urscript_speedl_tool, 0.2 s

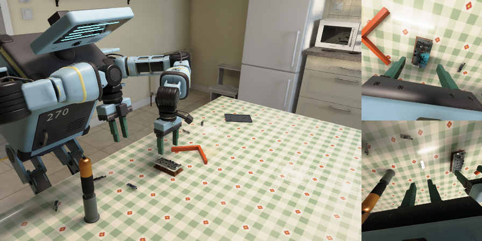R -190 463 879, 17 98 -12, 57 -1 82, 30. L -34 564 995, 1 100 0, -59 0 -81, 80. Base. Camera 1429, 1 41 91, 100 -3 0

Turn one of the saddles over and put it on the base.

speedl(in_tool([0.027, 0.015, 0.224, -0.01, -0.60, -0.08]), a=5) # right
rq_move(186) # right
speedl(in_tool([0.003, -0.002, -0.036, 0.00, 0.00, 0.00]), a=5) # left
rq_move(70) # left
set_base([0.000, 0.000, 0.00])
